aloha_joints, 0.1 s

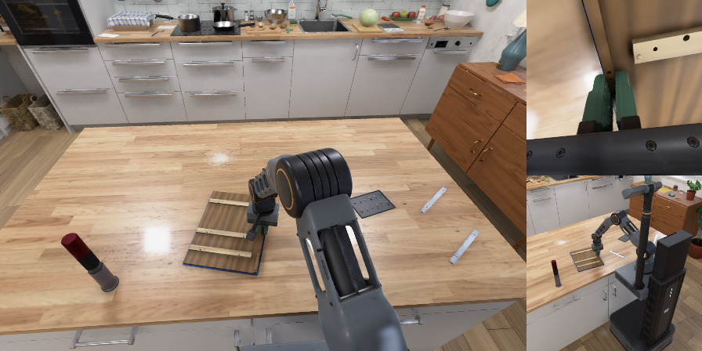R joints -15 48 94 -1 38 -151, 535 125 27, 0 -1 -100, 23 97 -1, 8. Torso joints 469. Base. Camera 23 161 743, 73 -5 -68, -7 -100 0
[-0.261, 0.829, 1.647, -0.016, 0.665, -2.639, 0.08, 0.469, 0.000, 0.000, 0.000]

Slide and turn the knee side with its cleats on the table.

[-0.268, 0.801, 1.706, -0.001, 0.631, -2.576, 0.00, 0.469, 0.000, 0.000, 0.000]
